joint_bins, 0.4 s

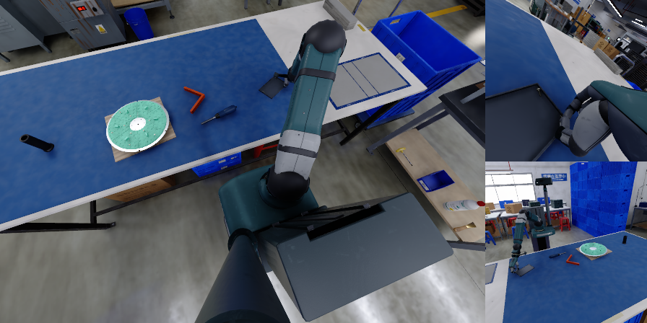R joints 32 52 92 -7 12, 635 -332 1, 15 5 -99, 75 -66 8, 0, tips 19 41 106, 19 52 106, 6 45 63. Torso joints 556. Base. Camera -7 155 721, 34 -12 -93, -33 -95 0

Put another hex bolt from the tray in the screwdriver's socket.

128 128 127 129 128 0 128 128 128 128 128 128 128 128 127 128 128 128 128
